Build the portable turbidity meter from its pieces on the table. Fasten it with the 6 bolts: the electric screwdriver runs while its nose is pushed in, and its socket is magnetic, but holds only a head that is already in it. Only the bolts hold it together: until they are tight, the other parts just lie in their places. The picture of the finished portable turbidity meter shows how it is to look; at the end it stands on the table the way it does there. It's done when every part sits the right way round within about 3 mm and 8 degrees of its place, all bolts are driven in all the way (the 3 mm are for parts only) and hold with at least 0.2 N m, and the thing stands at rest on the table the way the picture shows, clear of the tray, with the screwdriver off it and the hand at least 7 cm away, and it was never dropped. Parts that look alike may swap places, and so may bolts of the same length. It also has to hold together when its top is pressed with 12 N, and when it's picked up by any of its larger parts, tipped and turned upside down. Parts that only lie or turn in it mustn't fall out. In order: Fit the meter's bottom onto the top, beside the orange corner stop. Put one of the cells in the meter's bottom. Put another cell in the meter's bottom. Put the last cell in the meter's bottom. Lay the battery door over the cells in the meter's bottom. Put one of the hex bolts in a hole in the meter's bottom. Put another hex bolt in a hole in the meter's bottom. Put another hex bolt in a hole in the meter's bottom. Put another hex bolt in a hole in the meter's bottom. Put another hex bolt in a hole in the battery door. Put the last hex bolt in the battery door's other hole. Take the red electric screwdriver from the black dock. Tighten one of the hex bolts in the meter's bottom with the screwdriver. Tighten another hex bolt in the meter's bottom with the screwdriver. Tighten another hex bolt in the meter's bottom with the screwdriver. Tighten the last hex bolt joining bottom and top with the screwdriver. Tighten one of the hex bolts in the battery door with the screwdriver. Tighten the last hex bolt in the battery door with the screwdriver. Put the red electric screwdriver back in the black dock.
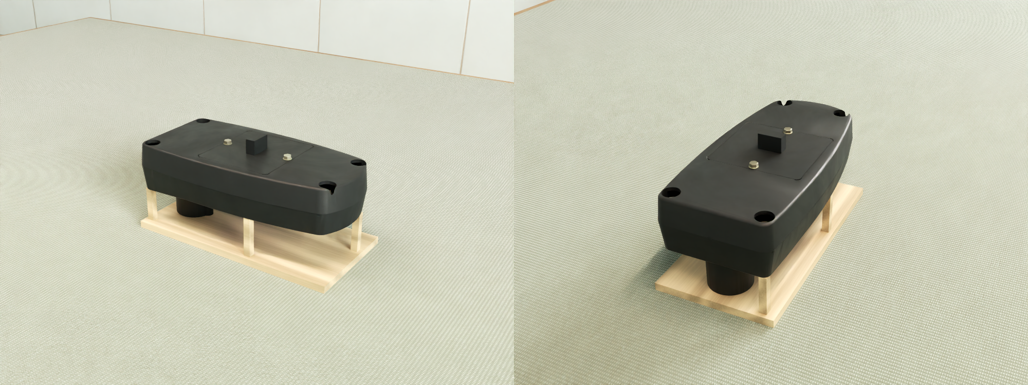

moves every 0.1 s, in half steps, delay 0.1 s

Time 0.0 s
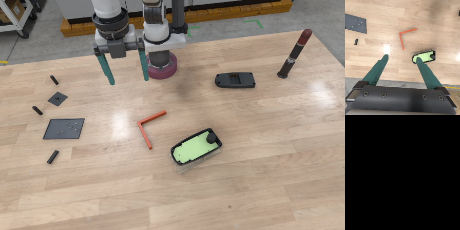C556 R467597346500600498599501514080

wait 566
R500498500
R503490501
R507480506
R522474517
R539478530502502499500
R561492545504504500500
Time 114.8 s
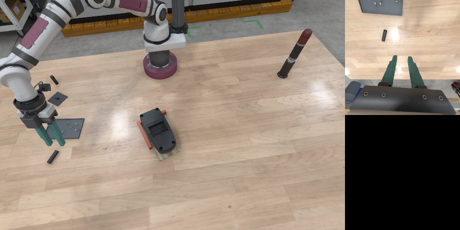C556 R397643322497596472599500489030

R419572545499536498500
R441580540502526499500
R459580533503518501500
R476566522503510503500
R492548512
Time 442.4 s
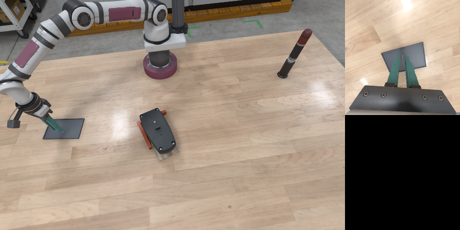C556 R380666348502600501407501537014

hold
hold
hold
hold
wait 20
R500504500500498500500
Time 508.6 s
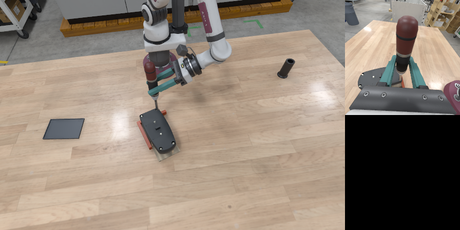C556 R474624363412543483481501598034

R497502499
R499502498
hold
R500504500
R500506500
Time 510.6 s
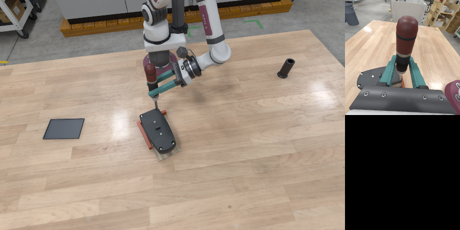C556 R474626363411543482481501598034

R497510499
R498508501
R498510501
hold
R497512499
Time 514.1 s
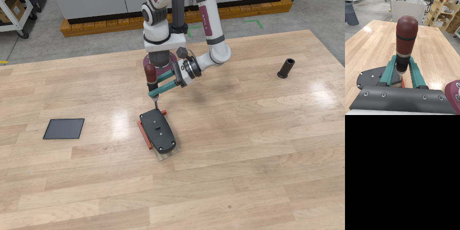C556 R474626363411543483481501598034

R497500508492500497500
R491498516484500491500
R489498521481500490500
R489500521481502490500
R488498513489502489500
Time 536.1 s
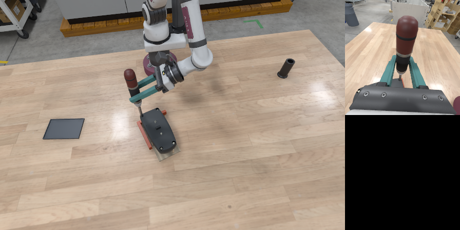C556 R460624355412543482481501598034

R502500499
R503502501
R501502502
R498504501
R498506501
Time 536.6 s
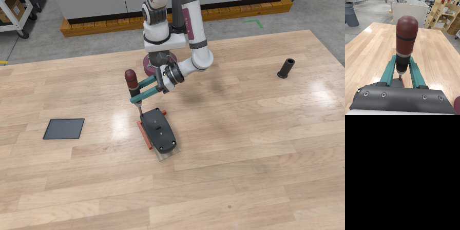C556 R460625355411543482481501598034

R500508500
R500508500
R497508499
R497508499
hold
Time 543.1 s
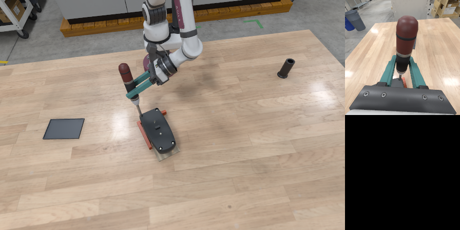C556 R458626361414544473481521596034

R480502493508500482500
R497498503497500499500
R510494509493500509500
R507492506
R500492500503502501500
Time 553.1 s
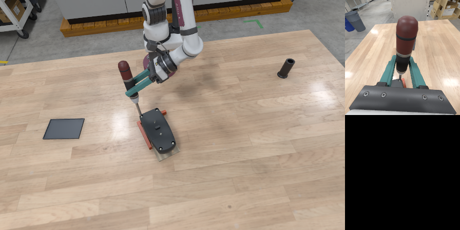C556 R456624361416547474481519596034

R520472462503492503500
R532468438507488506500
R543470419509484507500
R551474405509480507500
R555482399509478507500
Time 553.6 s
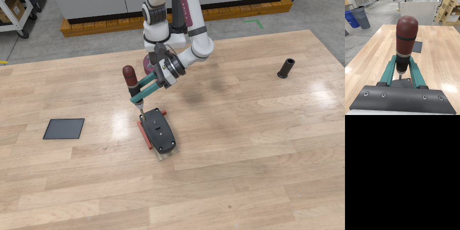C556 R465617344417546468470511595034

R553490400509478507500
R548500404507478508500
R544506414507480506500
R534510438506484504500
R523510461503490503500
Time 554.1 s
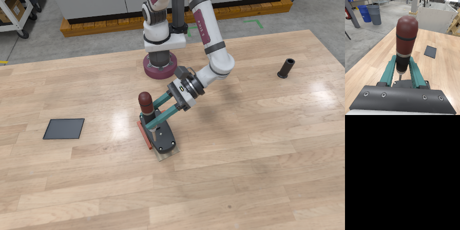C556 R477617322420544459456502590034

R512506480501494502500
hold
R501498497
hold
hold
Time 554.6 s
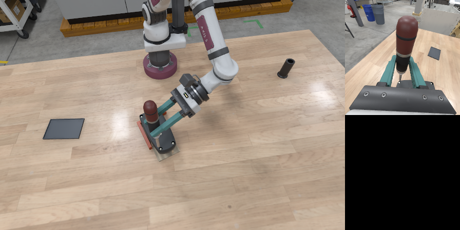C556 R479618319421543457453501588034

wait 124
R503510501
R505526502
R505530502
R503526501
R500514500
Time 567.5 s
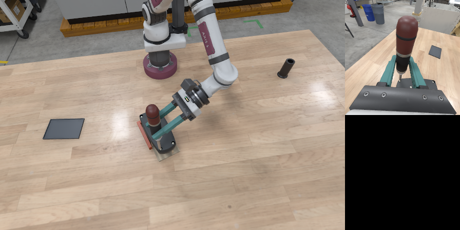C556 R479623320420543457453501588034

R500506500
R503502501
R504502500
R503502501
hold
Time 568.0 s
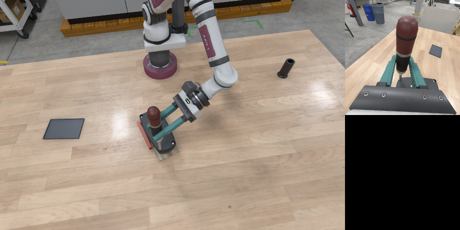C556 R480624320420543457453501588034

R498502501
R499504498
R499506498
R500506500
R500508500
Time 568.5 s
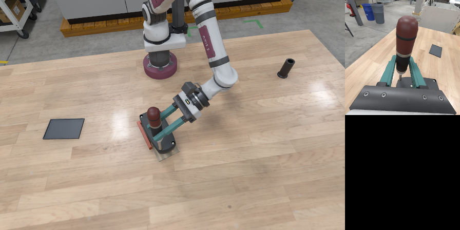C556 R480625320420543458453501588034

R500508500
R500508500
R500508500
R500508500
hold
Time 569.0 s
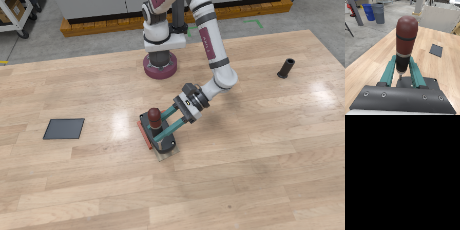C556 R480626320420543457453501588034

hold
hold
hold
hold
hold
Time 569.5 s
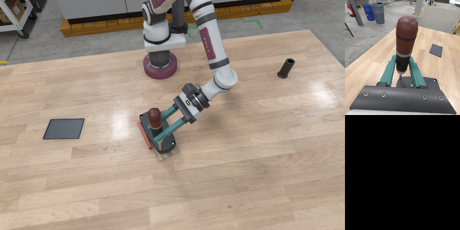C556 R480626320420543457453501588034

hold
hold
R500506500
R498510501
R498510501
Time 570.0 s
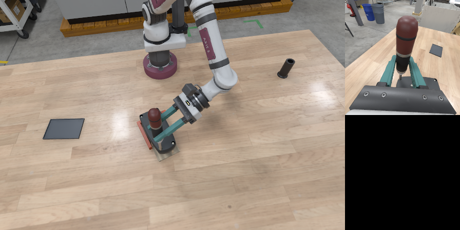C556 R480626320420543457453501588034

R498512501
hold
R500514500
hold
R498516501
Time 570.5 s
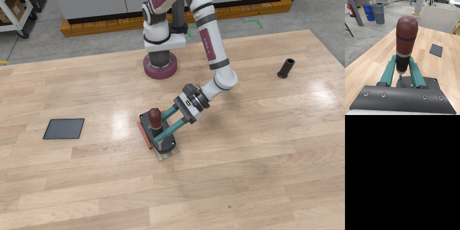C556 R480626320420542457453501588034

hold
hold
R497518499
hold
hold
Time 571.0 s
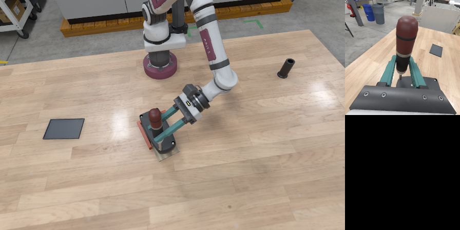C556 R480627320420542457453501588034

R498516501
hold
hold
hold
hold
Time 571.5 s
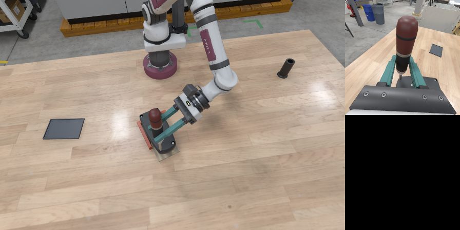C556 R480627320420542457453501588034

hold
hold
hold
hold
R497508499
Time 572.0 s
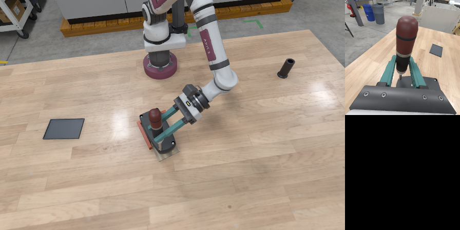C556 R480627320420542457453501588034

R496502500
R496500501
R498500501
hold
hold
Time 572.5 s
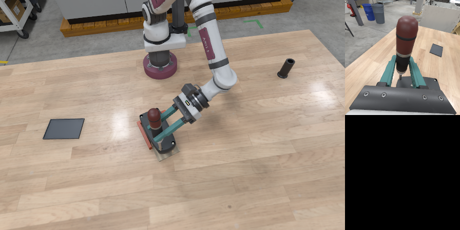C556 R480626320421543457453501588034

hold
hold
hold
hold
hold
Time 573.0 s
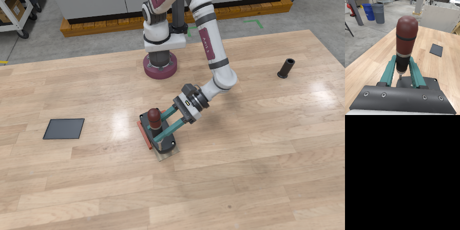C556 R480626320421543457453501588034

hold
hold
hold
hold
R501502497503500501500
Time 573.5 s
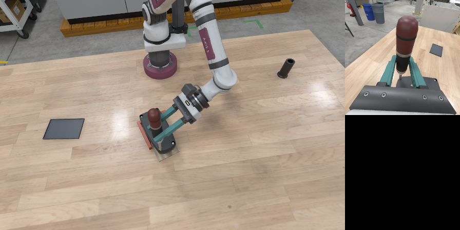C556 R480626320421543457453501588034

R505500490510500505500
R510500481518500508500
R510500477521500509500
R512500480517500511500
R515498490507498512500
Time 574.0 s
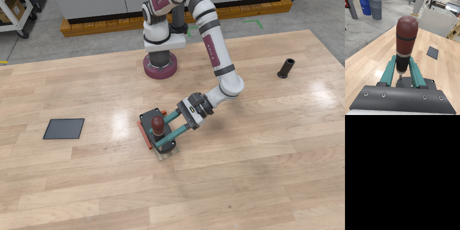C556 R482626316417543464455486588034

R512496498500498511500
R493498492506500493500
R485498489509500486500
R501496497501500502500
R517494504493498516500
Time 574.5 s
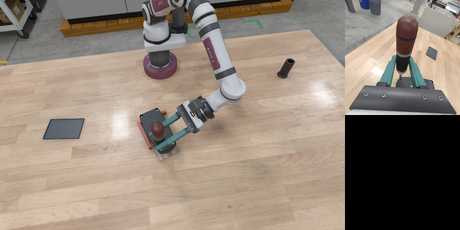C556 R482626314417545465454483587034

R501498497501500502500
R486500491508502488500
R504494499501500502500
R524492506492496518500
R515494501498498511500
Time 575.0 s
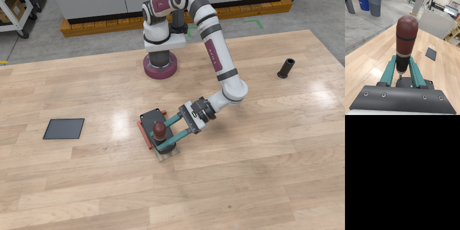C556 R484625314416540464454482587034

R495498493507502495500
R491496493
R496494500
R495492504497500499500
R494492502497500497500
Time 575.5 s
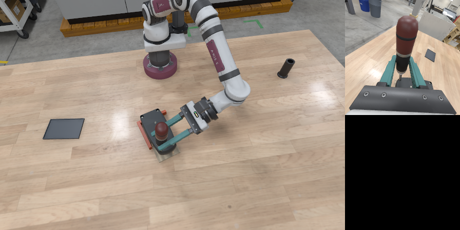C556 R483625313416543465454481587034

R496494501
hold
hold
hold
hold
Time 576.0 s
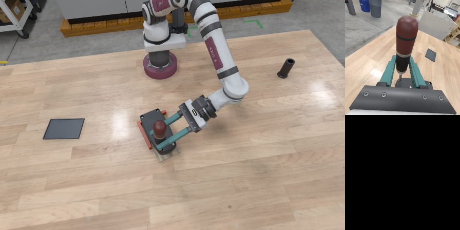C556 R482624314417543465454482587034

hold
hold
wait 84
R503490501498500501500
R507482506496500500500
R514472518490500495500
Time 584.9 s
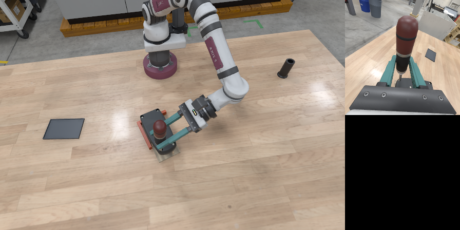C556 R483623314417543465454483587034

R521470531486500492500
R524474540484500491500
R525482542482500492500
R520492535486500492500
R513500523492500495500
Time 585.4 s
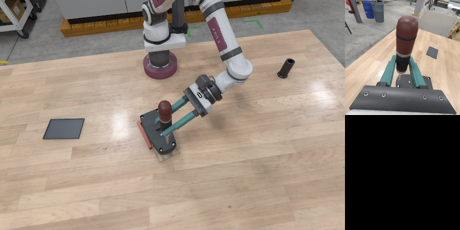C556 R488617322420543458452498588034

R509502512
hold
hold
hold
hold
hold
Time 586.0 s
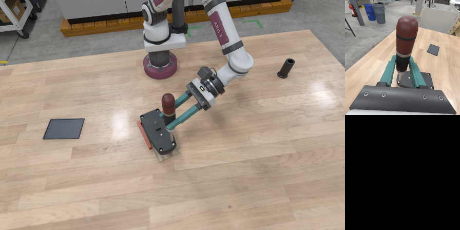C556 R489617325421544457452501588034

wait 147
R500500500
R504514499
R507528497
R507530497
R506522498
R502514499
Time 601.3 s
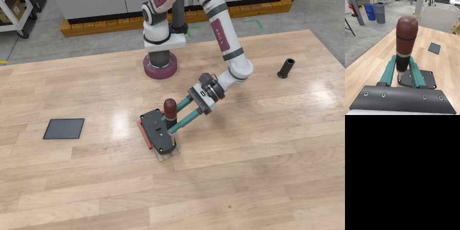C556 R491623324421543457453501588034

hold
R503502501
hold
R501502504
hold
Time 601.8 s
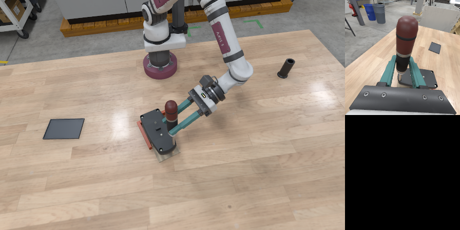C556 R491624324421543457452501588034

hold
R499500498
R499502498
R500504500
R501506502
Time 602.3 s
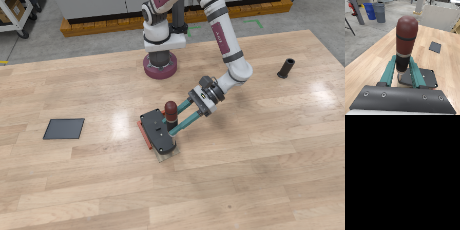C556 R491625324421544457452501588034

R501508502
R500508500
R498510501
hold
hold
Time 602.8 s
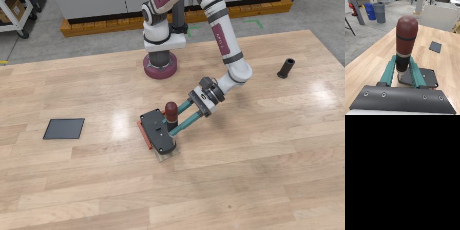C556 R491626324421543457452501588034

hold
hold
hold
hold
hold
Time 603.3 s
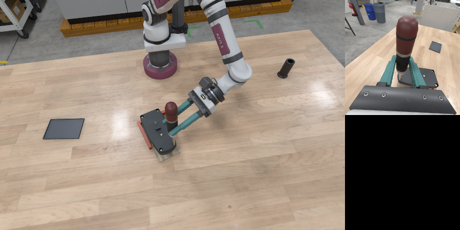C556 R491626324421543457452501588034

hold
R500506500
R500508500
R500510500
R500510500
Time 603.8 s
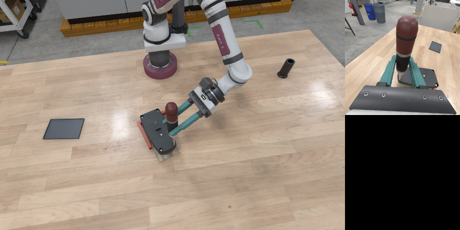C556 R491626324421543457452501588034

hold
R498512501
hold
R498514501
hold
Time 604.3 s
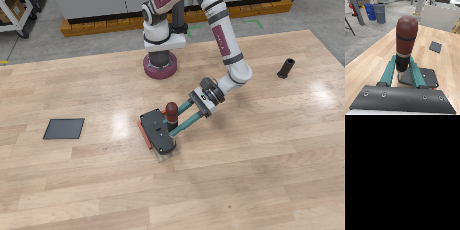C556 R491626324421543457452501588034

R500516500
R498518501
hold
hold
hold
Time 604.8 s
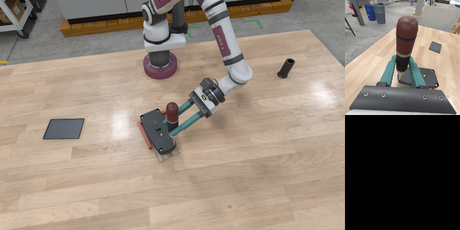C556 R491626324421542457452501588034

hold
hold
hold
hold
hold
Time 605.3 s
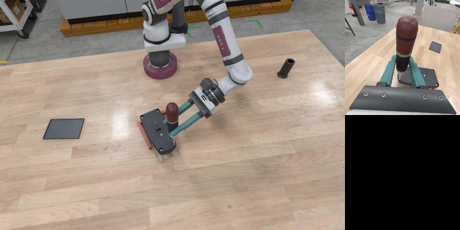C556 R491627324421543457452501588034

hold
hold
R498514501
R498512501
R498504501
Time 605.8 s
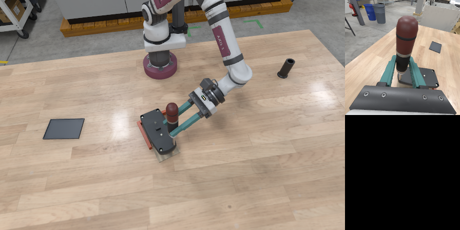C556 R491627324421543457452501588034

R498500501
R498498501
hold
hold
hold
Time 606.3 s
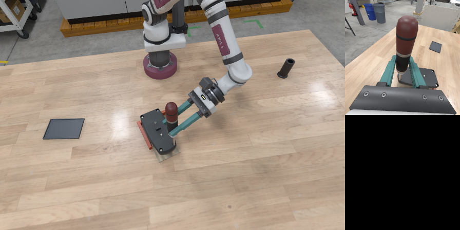C556 R491626324421543457452501588034

hold
hold
hold
hold
hold
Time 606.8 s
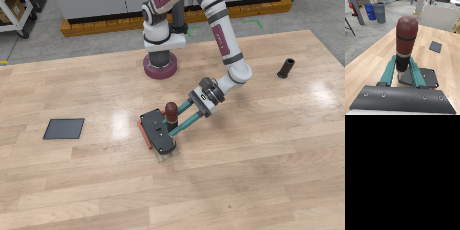C556 R491626324421543457452501588034

hold
hold
hold
hold
R501502497503500501500
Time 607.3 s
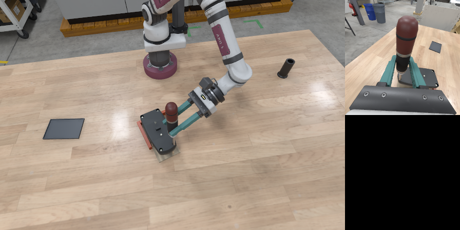C556 R491626324421543457452501588034

R506500489512500504500
R510498481518500508500
R511500479521500509500
R512498480515498511500
R515496490505498513500
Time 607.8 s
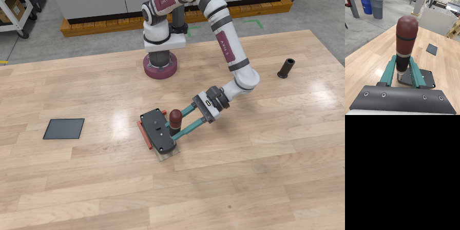C556 R493626320418543464454485587034

R511496496
R493498492506500493500
R485498489510500487500
R504494499501498504500
R517494504495498515500
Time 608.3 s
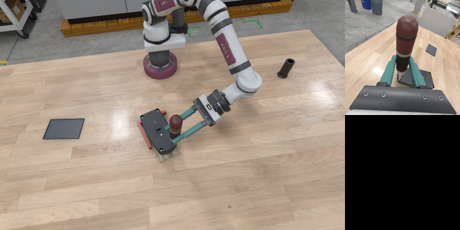C556 R493626319418544464453483586034

R499498496504500499500
R487500490508502488500
R504496500500500504500
R520496507494498517500
R511500502501498508500
